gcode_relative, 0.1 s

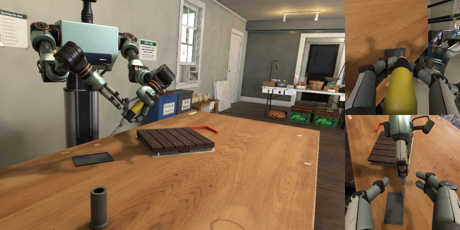R 654 -63 1005, -1 70 -71, 100 0 -1, 57, tips 0 -38 145, 12 37 146, -12 36 147. L 655 -11 945, 1 -70 -71, -5 -71 70, 23, tips 0 20 145, 12 -18 146, -12 -21 146. Base. Camera 1544 -415 1168, -80 56 -21, 56 83 5

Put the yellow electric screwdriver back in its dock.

T1 G91 G1 X0.0 Y0.0 Z0.0 A0.0 B0.0 C0.0 S57.3
T2 G91 G1 X-0.2 Y-0.3 Z0.0 A0.1 B0.4 C0.4 S8.3
